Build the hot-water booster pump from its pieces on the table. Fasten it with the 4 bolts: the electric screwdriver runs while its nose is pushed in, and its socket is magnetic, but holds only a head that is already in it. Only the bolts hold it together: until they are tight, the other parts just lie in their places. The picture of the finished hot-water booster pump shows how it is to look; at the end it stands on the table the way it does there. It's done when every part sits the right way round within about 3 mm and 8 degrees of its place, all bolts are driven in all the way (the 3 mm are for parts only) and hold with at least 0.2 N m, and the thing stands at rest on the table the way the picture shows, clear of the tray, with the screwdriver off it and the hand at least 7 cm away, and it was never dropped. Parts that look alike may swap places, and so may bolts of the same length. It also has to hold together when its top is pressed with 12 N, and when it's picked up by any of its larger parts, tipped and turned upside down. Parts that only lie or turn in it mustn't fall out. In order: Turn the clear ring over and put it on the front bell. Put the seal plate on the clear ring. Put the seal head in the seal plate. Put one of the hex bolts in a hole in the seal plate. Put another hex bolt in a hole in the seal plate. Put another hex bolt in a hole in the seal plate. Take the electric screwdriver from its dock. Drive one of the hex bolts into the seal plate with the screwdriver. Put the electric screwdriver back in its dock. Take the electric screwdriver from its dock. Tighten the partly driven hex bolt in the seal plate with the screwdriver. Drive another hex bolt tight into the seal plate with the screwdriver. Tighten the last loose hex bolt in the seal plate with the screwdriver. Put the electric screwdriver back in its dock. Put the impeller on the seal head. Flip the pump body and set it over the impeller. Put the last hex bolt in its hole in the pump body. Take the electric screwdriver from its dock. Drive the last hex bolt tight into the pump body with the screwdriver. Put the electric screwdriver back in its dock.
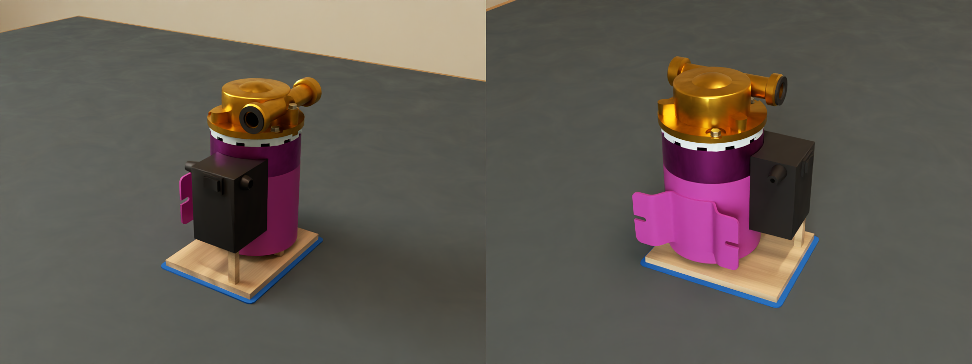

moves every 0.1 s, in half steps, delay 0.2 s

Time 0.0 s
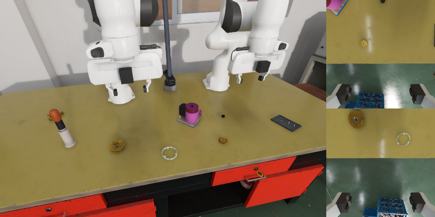C534 R474559359500600500598500518080e431481468 L585571397500600499598500518080e597478509

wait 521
R504506500
R510524503
R520546507500498500500
R531568512
R541582515500498500500
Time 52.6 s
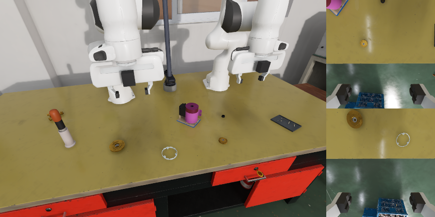C534 R476564359500600500598500519080e432481467 L585571397500600499598500518080e597478509

R545586517500496500500
R547588515
R545590511500496500500
R543592511500496500500
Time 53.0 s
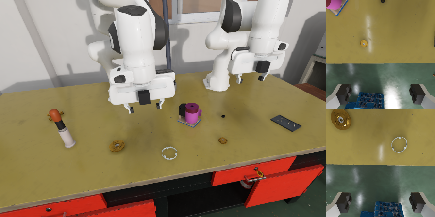C534 R485583363500600501598500520080e436484461 L585571397500600499598500518080e597478509

R541592511500496500500
R541594513
R539596513498496498500
R535596512498496498500
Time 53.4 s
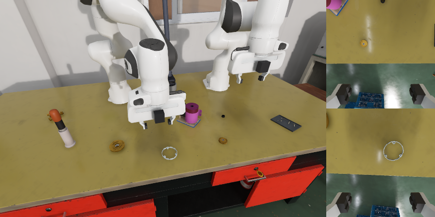C534 R494603365499600502597500523080e442491451 L585571397500600499598500518080e597478509

R531598510
R522592505498498500500
R514576499
R508558497
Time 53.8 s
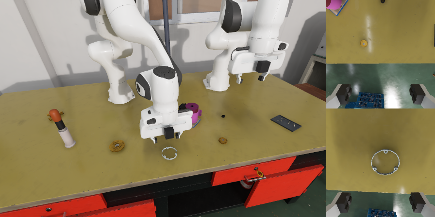C534 R501624367499600501597500525080e448500442 L585571397500600499598500518080e597478509

R502544500
R500532502
hold
hold
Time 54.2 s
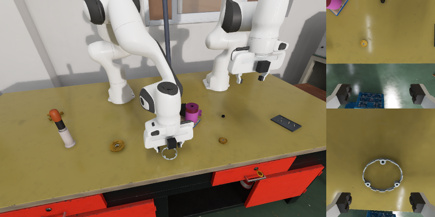C534 R502634367499600500597500525080e451505437 L585571397500600499598500518080e597478509

hold
hold
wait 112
R500506500
R502524504
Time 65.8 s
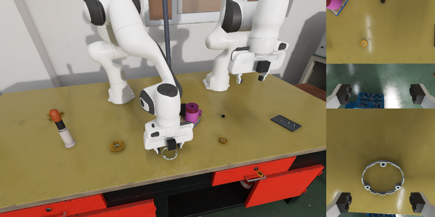C534 R502634367500600500597500525080e451505437 L585571397500600499598500518080e597478509

R503542510498502500500e505522482
R503538512
hold
hold
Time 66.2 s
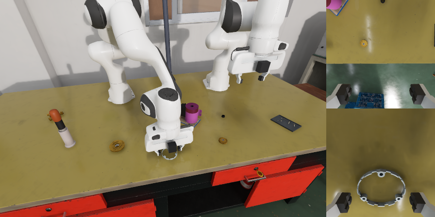C534 R502641369499600500597501524080e452509435 L585571397500600499598500518080e597478509

R498500498
hold
hold
hold
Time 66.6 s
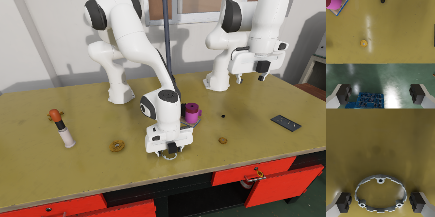C534 R502641369500600499597501525080e452509434 L585571397500600499598500518080e597478509

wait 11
R500498500
R500488500
R502474502
R502466500
R500468500
R498480500
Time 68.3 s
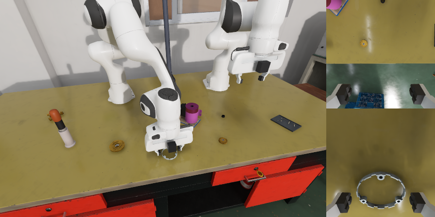C534 R503638369500600499597500525080e451506437 L585571397500600499598500518080e597478509

hold
hold
hold
hold
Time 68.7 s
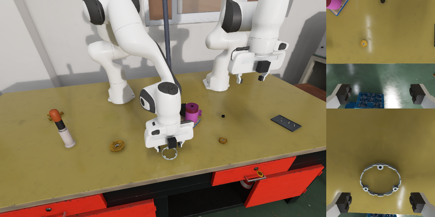C534 R502634369500600499597501525080e451505438 L585571397500600499598500518080e597478509

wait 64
R500502500
R500514500
R502536500500500498500e517520489
R500544500
R500528498e518518495
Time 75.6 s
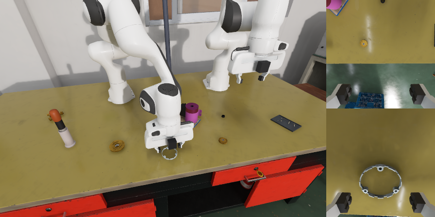C534 R503638369500600499597500525080e452507436 L585571397500600499598500518080e597478509

R500508496
hold
hold
hold
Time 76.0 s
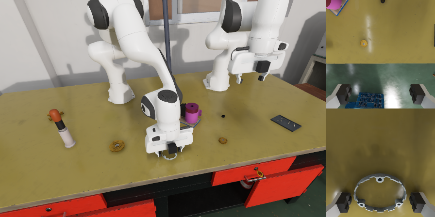C534 R502641368501600499597500524080e454509436 L585571397500600499598500518080e597478509

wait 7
R500500500500500500460
R500500500500500500460
R500500500500500500460
R500500500500500500460
R500500500500500500490
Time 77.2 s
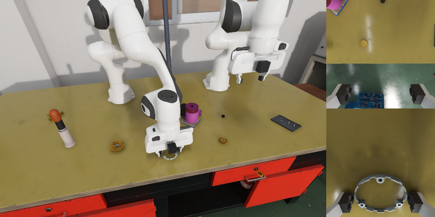C534 R502641369500600499597500525068e454509436 L585571397500600499598500518080e597478509

R500500500500500500490
R500500500500500500490
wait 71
R500496500 L498498502502498502500
R500480500 L489492515509490509500
R500460500500498498500 L480488527517482519500
R501434508499496490500 L470484538522476531500
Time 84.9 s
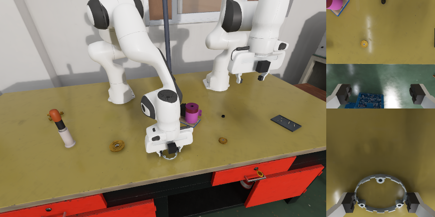C534 R502640369500600499597500525067e454508436 L584571399497600502598502521080e597478509

R501418522499494482500 L465482540524472536500
R508410534500492474500 L462478537521470541500
R513414545504490472500 L466480530519472543500
R516414553508488467500 L468482528517474545500
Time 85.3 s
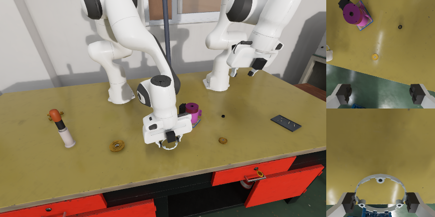C534 R503623373513599498595488529067e445497444 L576567407471595514588521542080e598478512

R518412557514488465500 L468486526517474547500
R522410555517490461500 L472486524517474547500
R526408552517490455500 L473486522517474547500
R525410546513492451500 L473484520515476547500
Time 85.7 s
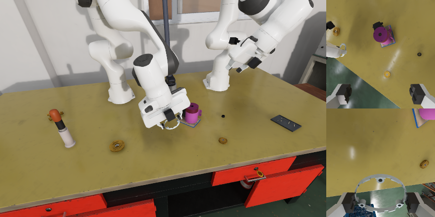C534 R507604384538592507586462534067e434487455 L570564413439577516567541561080e599477515

R523414541509494449500 L473484522517476547500
R520418537503494448500 L474482524517474547500
R516422535496494446500 L474482526517474545500
R513426537490496447500 L472482528515472545500
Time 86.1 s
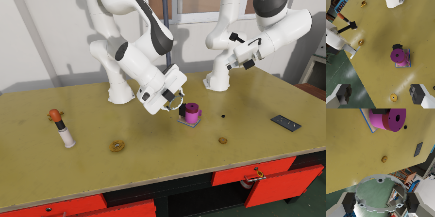C534 R512586394569571514564432536067e433480471 L564560417414550509538551577080e600477517

R509428540488496447500 L466482530511472545500
R505428544488494447500 L450480525507472546500
R503428550488492447500 L437482518503474544500
R506428560491492449500 L438490508500480532500
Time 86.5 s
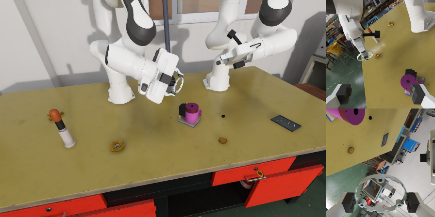C534 R514570402590541512532416544067e435478486 L555556423402518493503551586080e601477524

R513432567495490450500 L446496498499486520500
R530448562499490458500 L453500493501492510500
R545466549502492468500 L459500493
R544482529501496480500 L467498492
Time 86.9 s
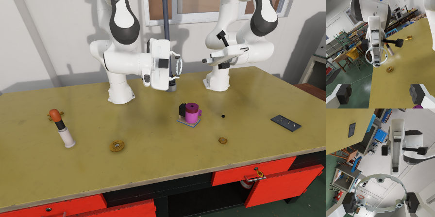C534 R518557416598509516500413550067e435478496 L543555423402501481484550585080e599477524

R535494512501498490500 L472500496
R518498503 L484500499
R506500502
L500500500
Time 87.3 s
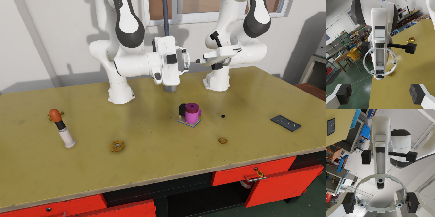C534 R525554420598499518490413549067e435478494 L537555422402501481484550585080e598477522

hold
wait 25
L494500498
L467498490
L431498485
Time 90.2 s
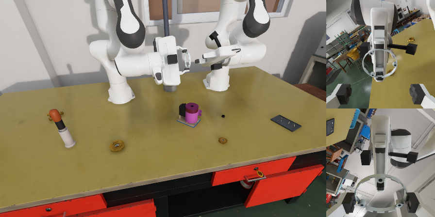C534 R525554420598499518490413549067e435478494 L537555422402501481484550585080e598477522

L425498487
L456498495
hold
L500500500
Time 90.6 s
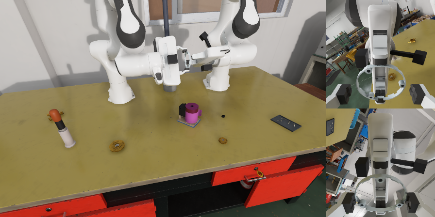C534 R525554420598499518490413549067e435478494 L524554420402501482485550585080e596477518

R500500500
hold
L500500500
hold
hold
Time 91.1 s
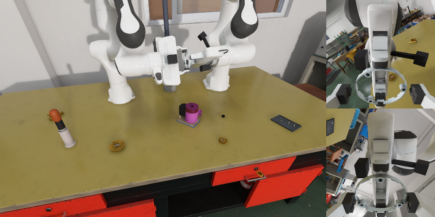C534 R525554420598499518490413549067e435478494 L524554420402501481484550585080e596477518

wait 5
L500500500500500500460
L500500500500500500460
L500500500500500500460
L500500500500500500460
L500500500500500500490
L500500500500500500490
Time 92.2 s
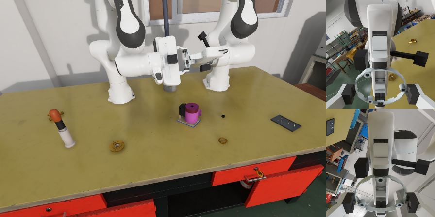C534 R525554420598499518490413549067e435478494 L524554420402501481484550585068e596477518

L500498498500500500490
hold
hold
L500500500
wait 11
R500500500500500500514
hold
hold
hold
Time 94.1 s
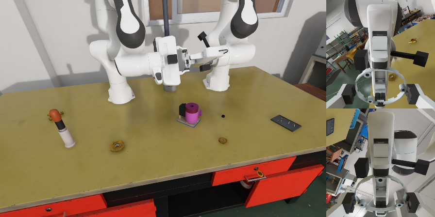C534 R525554420598499518490413549077e435478494 L524554420402501481484550585068e596477518

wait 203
R498500500
R484500497
R468502494
R447500489
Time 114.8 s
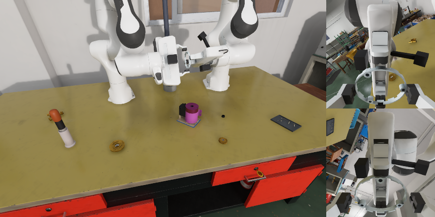C534 R524554420598499518490413549080e435478494 L524554420402501481484550585068e596477518

R433498484500500502500
R416504474497500512500
R407512464496498524500 L500502500500502498500
R409516452494498536500 L502516504501516486500
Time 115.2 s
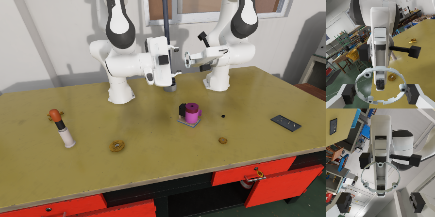C534 R512555417598501517492413549080e434478497 L524554420402501481484550585068e596477518

R416520445495498544500e506502500 L505530508502530474500
R420522447495498550500 L507542512498538470500
R425526451496498554500 L509546511494540468500
R429524457494498557500 L509546511490542467500
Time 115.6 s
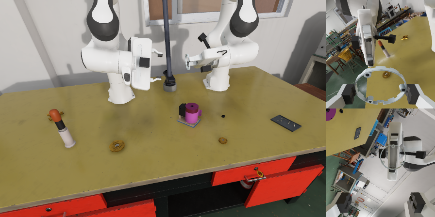C534 R493558407594529518516416552080e435478498 L525559421401514496504550586068e595478513

R431522462494496557500 L509542509484542467500
R434518468492496555500 L507540510480540469500
R436516472490498555500 L507536508478538471500
R436516474486498555500e523506515 L506534506476536470500
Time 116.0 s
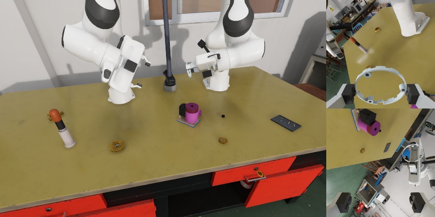C534 R477564398575564518546431556080e436478497 L527568423411538524542553574068e594479505

R432516474486496555500 L506532504474536470500
R426518473486498555500 L506530504474536470500
R422520471484498553500 L506528504472534470500
R418522465485498551500e522504493 L506526502472534470500
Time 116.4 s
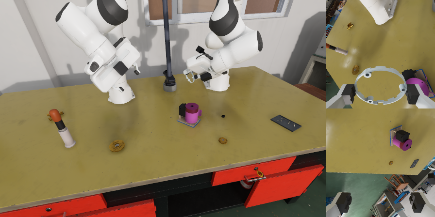C534 R463567393543589511567459562080e440479500 L529576424430561537571552548068e592480502

R417522461487498547500 L506526502472536470500
R430518467490500537500 L504526504472536470500
R450512477494500526500 L504526504472536470500
R475506488495500516500 L508528501472536472500
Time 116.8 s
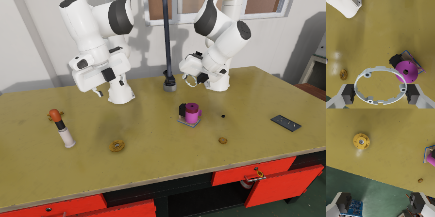C534 R445572386510599503576491565080e443479496 L530582425457582538590540516068e590480503

R492502495 L508532501472538474500
L508536501472540478500
L506542502471542482500
L508552499469542486500
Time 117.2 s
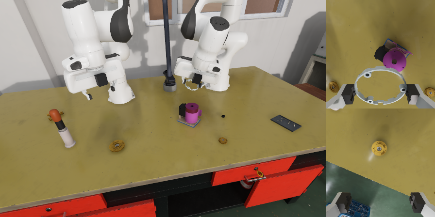C534 R440573383500600500576500565080e443479495 L532588424484595527596521483068e588480503

L508560499469540490500
L504562504472536494500
L500560506476530498500
L500548504486518501500
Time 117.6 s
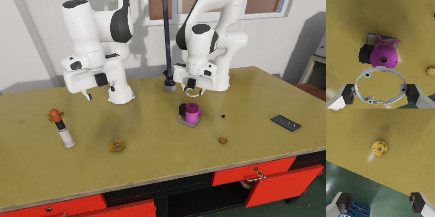C534 R440573383500600500576500565080e443479496 L534599424500600509587504451068e586481502

L500536502
L500518500
hold
hold
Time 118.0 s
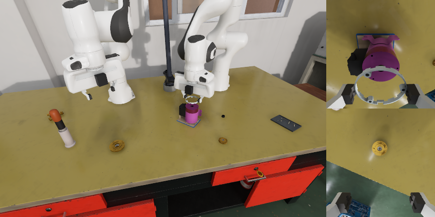C534 R440573383500600500576500565080e443479496 L534609425500600500581500441068e584483498

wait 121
L500502500
L502518500498500500500
L502538500
L502542502
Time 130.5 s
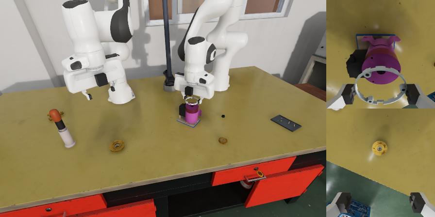C534 R440573383500600500576500565080e443479496 L534609424500600500581500441068e584483497

L502522500498500502500
hold
L500500500
hold
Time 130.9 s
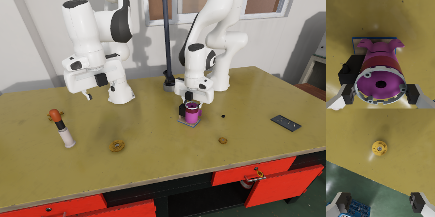C534 R440573383500600500576500565080e443479496 L534616425500600499581500441068e583485493

hold
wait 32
L500502498502500500500
L500504498504500502500
hold
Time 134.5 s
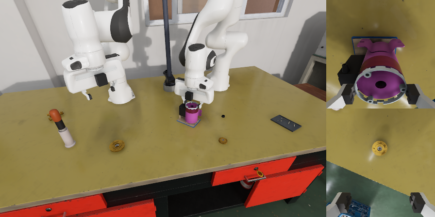C534 R440573383500600500576500565080e443479496 L534616425500600499581500441068e583485493

hold
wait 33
L500500500500500500514
hold
hold
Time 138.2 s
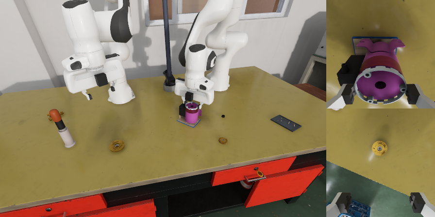C534 R440573383500600500576500565080e443479496 L534616424499600500581501441068e583485492

hold
hold
L500500500
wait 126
R500502500 L500498500
R498516498502498500500 L500482500
R496536494502494502500 L502462502
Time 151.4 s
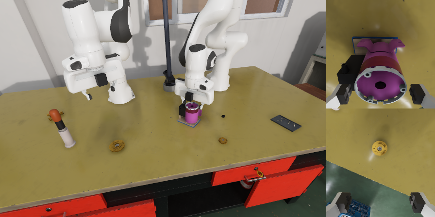C534 R440573383500600500576500565080e443479495 L534616424499600500581501441080e583485493

R491562491504492504500 L518442499
R489582489506490506500 L542434497
R493596492509486507500 L572442495
R502602496506484506500 L596460494
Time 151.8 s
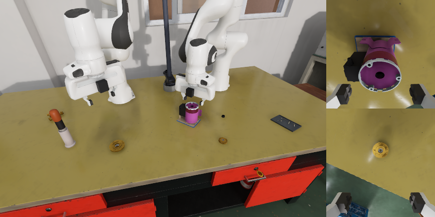C534 R439583382498600503573499568080e436478485 L537607424499600500581501441080e587481502

R506604496500484500500 L605470489
R508606495493484492500 L605472487
R508604495491488491500e412536412 L602468489
R508602499491490493500 L600466495
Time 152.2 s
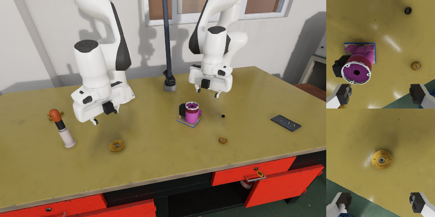C534 R439605380495600505565499576080e419481465 L557598423499600500581501441080e593478512

R510590501 L598460495
R510576501498496496500 L600454491
R504554500 L600452489
R500536500 L600452489500498498500
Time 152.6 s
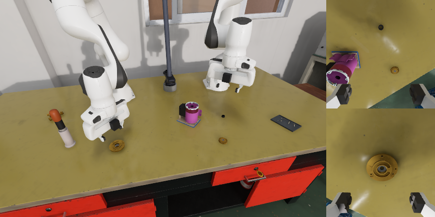C534 R441625380499600501560500580080e408491449 L578590421499600500581501441080e598477521

R500516500 L601454485
R500506500 L603456483
L601460485500500498500
L595464488
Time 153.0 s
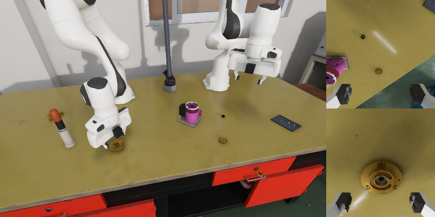C534 R441632380500600501560499580080e407494445 L600580419499600500581501441080e601477526

L576474493
L552484497
L528492498
hold
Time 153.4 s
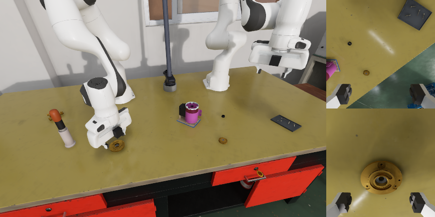C534 R441632380500600500559499580080e407494445 L619573417499600499581500441080e602477526

L500500500
hold
hold
hold
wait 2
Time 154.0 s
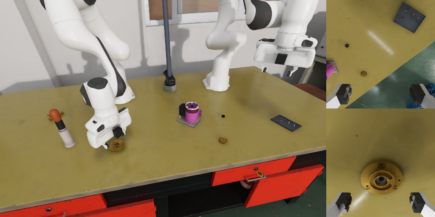C534 R441632380500600500559499580080e407494445 L621572417500600500581500441080e602477526

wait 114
R500504500
R502520500
R502540500498500500500
R500546502
R500532502
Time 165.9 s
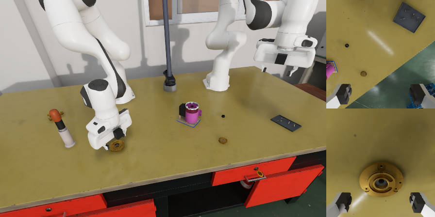C534 R441636380500600500559500580080e407496441 L621572417500600499581500441080e602477526

R500514502
hold
hold
hold
